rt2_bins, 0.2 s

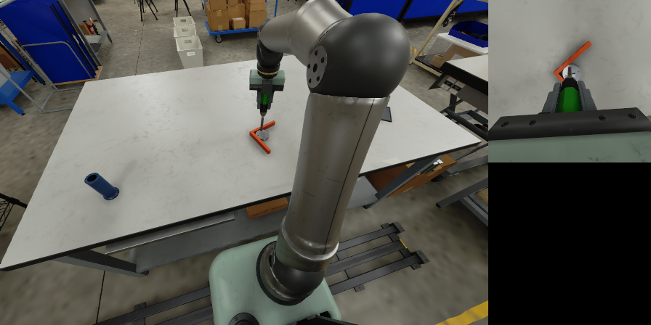R 538 -84 146, 3 -1 -100, -30 -95 0, 27. Base. Camera 4 131 550, 58 -15 -80, -25 -97 0

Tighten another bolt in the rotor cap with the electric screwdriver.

0 128 128 128 128 128 128 255 128 128 128
